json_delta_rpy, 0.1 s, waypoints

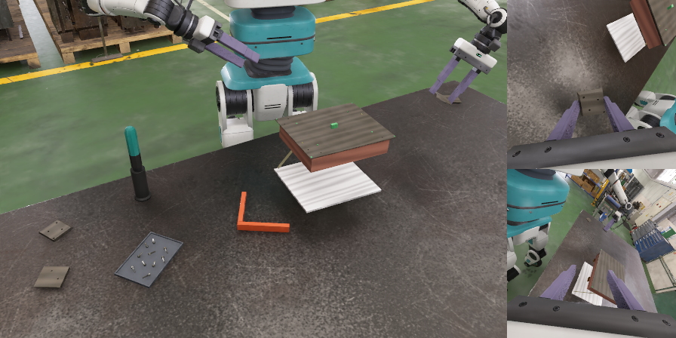R 389 -157 332, 0 82 -57, 83 32 46, 76. L 373 478 152, 0 -49 -87, -25 -84 48, 58. Base. Camera 1500 -374 802, -79 17 -59, 21 98 0

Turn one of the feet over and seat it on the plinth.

{"right": {"position": {"x": 4.6, "y": 64.2, "z": 19.9}, "rotation": {"roll": 16.9, "pitch": 16.6, "yaw": -4.9}}, "left": {"position": {"x": 5.7, "y": -90.9, "z": 40.5}, "rotation": {"roll": -11.8, "pitch": 1.9, "yaw": 2.3}, "grip": 0.38}}
